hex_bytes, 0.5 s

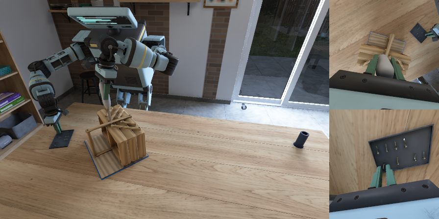R -635 682 828, 0 100 0, 16 0 -99, 12. L -263 363 678, -20 97 -15, -61 0 80, 33. Base. Camera 1468, 0 54 84, 100 0 0

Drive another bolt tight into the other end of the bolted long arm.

7E07FB87580180081BE38800800800800800800FF9800800800
